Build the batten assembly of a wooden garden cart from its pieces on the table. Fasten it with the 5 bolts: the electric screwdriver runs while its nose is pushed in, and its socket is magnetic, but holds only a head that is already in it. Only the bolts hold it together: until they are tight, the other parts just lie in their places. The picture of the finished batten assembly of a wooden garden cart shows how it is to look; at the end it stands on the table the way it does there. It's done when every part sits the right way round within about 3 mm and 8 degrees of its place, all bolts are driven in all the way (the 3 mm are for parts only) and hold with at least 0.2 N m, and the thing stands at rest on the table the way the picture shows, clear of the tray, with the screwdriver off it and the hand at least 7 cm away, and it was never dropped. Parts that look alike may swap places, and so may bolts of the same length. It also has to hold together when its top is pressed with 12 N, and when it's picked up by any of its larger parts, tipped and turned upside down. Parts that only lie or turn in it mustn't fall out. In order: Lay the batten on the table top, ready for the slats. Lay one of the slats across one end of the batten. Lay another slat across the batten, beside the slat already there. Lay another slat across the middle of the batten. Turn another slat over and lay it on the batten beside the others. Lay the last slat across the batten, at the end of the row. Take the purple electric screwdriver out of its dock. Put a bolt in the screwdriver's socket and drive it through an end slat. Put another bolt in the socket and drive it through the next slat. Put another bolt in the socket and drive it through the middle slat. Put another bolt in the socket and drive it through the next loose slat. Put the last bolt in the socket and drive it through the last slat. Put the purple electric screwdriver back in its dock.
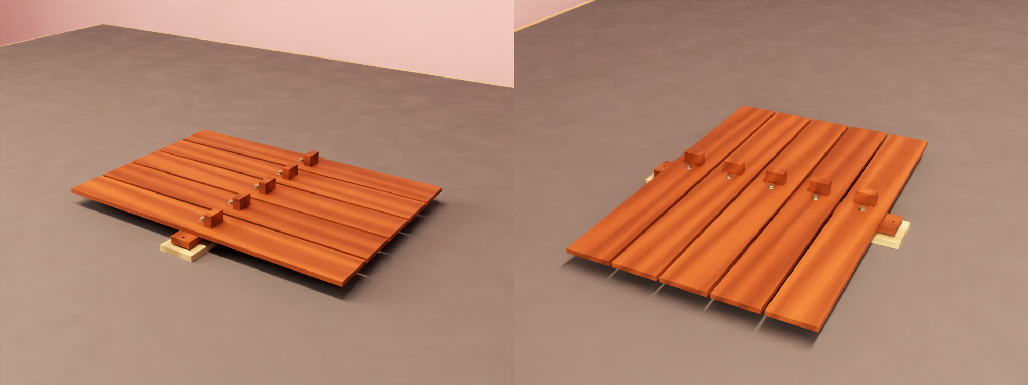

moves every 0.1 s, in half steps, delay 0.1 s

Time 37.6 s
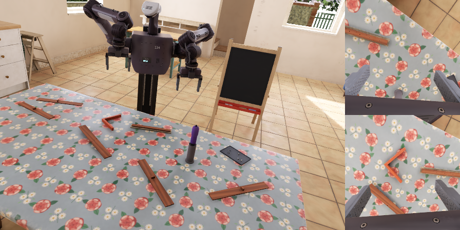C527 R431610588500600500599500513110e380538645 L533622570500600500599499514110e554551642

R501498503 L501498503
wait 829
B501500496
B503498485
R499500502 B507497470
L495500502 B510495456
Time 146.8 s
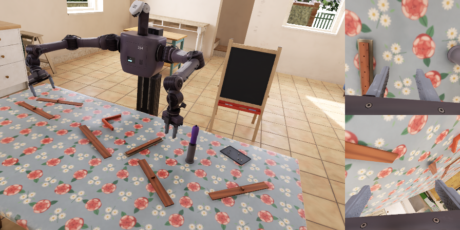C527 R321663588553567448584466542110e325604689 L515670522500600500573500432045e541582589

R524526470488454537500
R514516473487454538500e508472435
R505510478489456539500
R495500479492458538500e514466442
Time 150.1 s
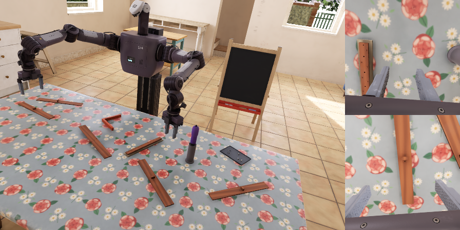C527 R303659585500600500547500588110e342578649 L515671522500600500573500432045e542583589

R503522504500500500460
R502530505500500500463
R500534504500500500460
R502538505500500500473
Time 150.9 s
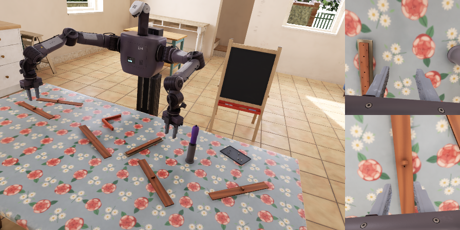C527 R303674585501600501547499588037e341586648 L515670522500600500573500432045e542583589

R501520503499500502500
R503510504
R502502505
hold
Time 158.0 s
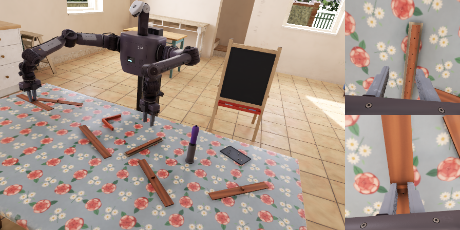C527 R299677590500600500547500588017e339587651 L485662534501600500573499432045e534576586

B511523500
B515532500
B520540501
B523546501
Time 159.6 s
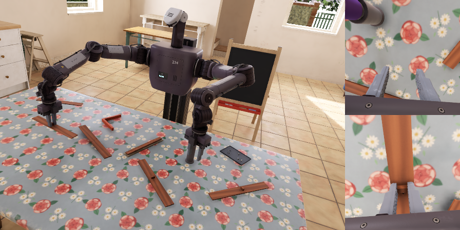C527 R359677523500600501547500588017e398587586 L545663468500600500573500432045e594576522

B503507500
hold
hold
hold
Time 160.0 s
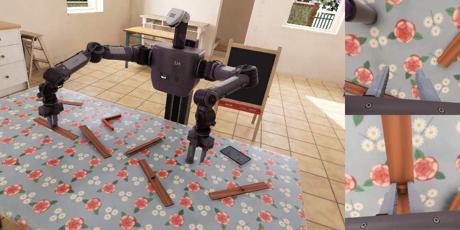C527 R359677524500600500547500588017e399587585 L545662469501600500573499432045e595576521

hold
hold
hold
hold
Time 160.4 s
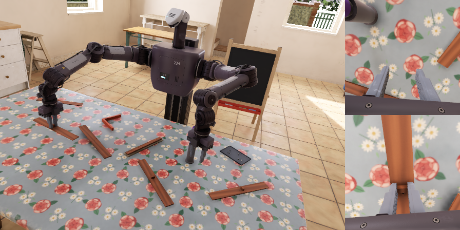C527 R360677523500600501547500588017e399587585 L546663468501600500573499432045e595577521

hold
hold
hold
hold
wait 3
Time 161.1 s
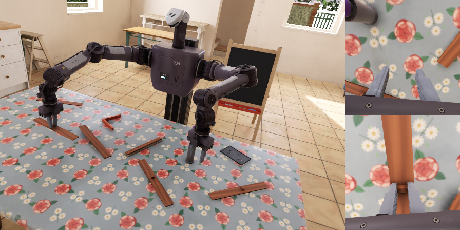C527 R360677523500600500547500588017e399587585 L545663468501600500573499432045e595576521

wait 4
R507498504 L504498500
R517498506 L513498497
R532498507500502500500 L526498493e499490502
R558498509500504500500 L545498487
R580498511500504500500 L563496478
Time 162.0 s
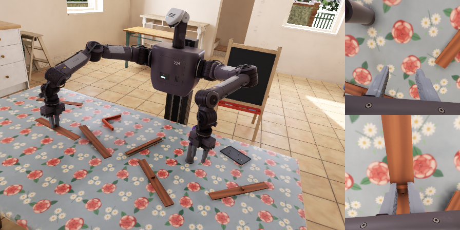C527 R365677524500600500548500588017e396585590 L549663467501600500573499432045e597575522

R594498514500504500500 L577498476e516500508
R602498516500506500500 L582498476
R601498513501506498500 L573498476
R599498512501506498500 L557500480
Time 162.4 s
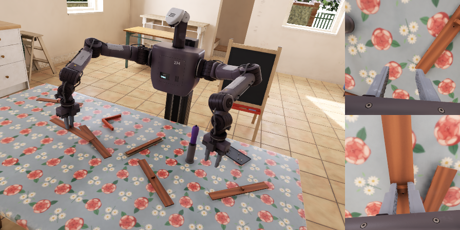C527 R386677527499600500551500586017e393584597 L566662461500600500573500432045e601576524

R598500514501506498500 L539500486500500500500
R600500515500506500500e504498493 L521498493
R600498515498504499500 L510498498
R600498515499504497500
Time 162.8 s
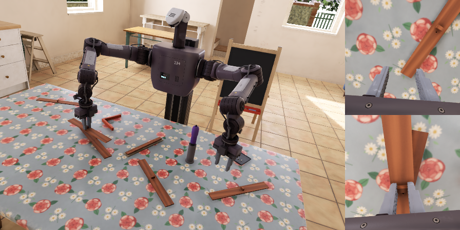C527 R411677530499600500555501583017e393583597 L574663458500600500573500432045e602576524

R600500515501506498500
R602500511500506500500e523490460
R600498510500506500500e530478455
R597498511501506498500 Le493494496
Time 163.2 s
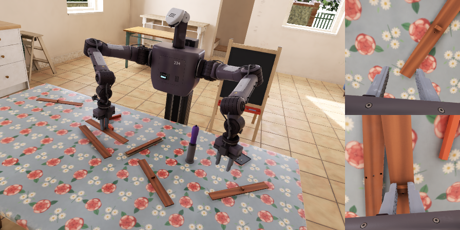C527 R434677532499600500559500581017e397581590 L574663458500600500573500432045e602577524

R599500512501506498500
R601500513
R599498517498504499500e541496449
R599496517498506499500e550480449
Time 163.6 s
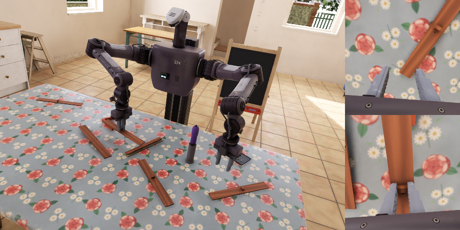C527 R456677535500600500562500578017e404580580 L574663458500600500573500432045e602576524

R599496517501506498500
R600498515501506498500
R599500512500506500500e566506446
R595502512500506500500
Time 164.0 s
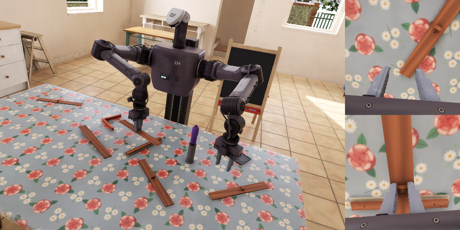C527 R476677537500600500566500576017e418580568 L574663458500600500573500432045e602576524

R584506511 L498498504
R567512509499504497500e556498468
R545520509e547490479
R526524506
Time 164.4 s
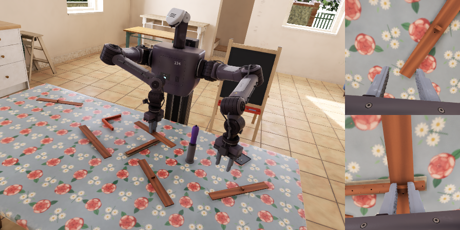C527 R494680539500600500568500573017e431580560 L574663458500600500573500432045e602576524

R509520505
R499512502500500500500
hold
hold
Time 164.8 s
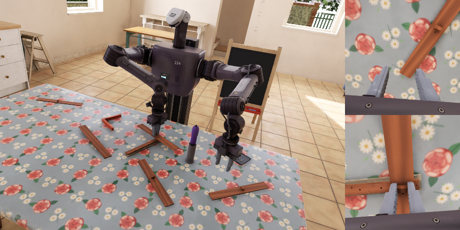C527 R495683539500600500568499573017e432582559 L573663458500600500573500432045e602576524

R501500503
hold
hold
hold
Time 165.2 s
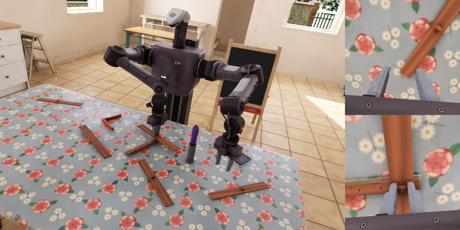C527 R496684539500600500568500573017e432582559 L574663458500600500573500432045e602576524

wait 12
R499502502
R499506502
R498512504
R496516504
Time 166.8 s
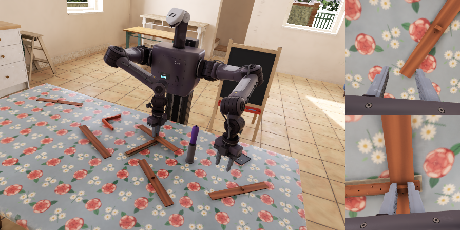C527 R496686540500600501568499573017e432583559 L574663458500600500573500432045e602576524

R496514503
R497510501
R498508504
hold
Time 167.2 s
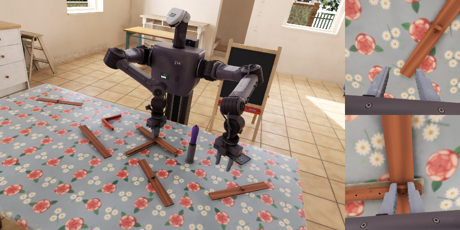C527 R495688540500600500568500573017e432584559 L574663458500600500573500432045e602576524

hold
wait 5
R499502502499502502515
R500500504499502502513
R500500504500500500500
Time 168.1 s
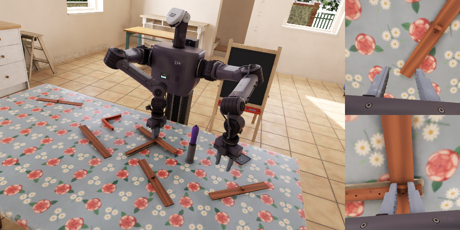C527 R495688540500600500569500573022e433584559 L574663458500600500573500432045e602576524

hold
hold
hold
hold
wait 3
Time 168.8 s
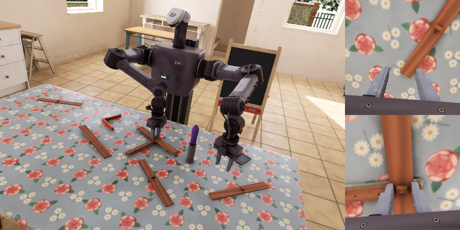C527 R495688540500600500569500573030e433585559 L574663458500600500573500432045e602576524

hold
R499498502
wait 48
R499496502 L494498504500504500500
R499488502 L487500504500508500500
R496474503 L471504503500520500503
R495460502 L453506503500534500500
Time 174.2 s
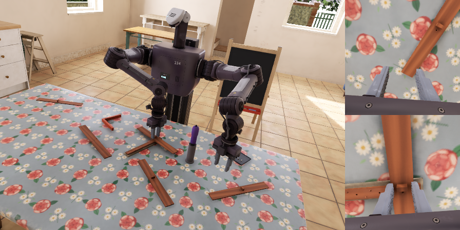C527 R495685540500600500569500573030e432583559 L571664458500600500568500426045e600576523

R484456501e485470512 L436508506498544499497
R464458500 L424510509497552501500
R443466498 L416514511500560500492
R423480497 L411516511500562500500e438494480
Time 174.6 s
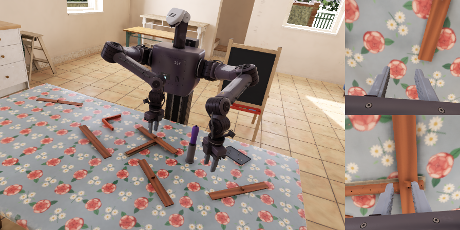C527 R485676539500600500569500573030e425577564 L552667459500600500528500404040e592575520

R410490497 L412514509500562500500
R405492497e440488548 L417512509500560500500e442512482
R405494497 L419514510499560502497
R408496496 L419518510499560502500
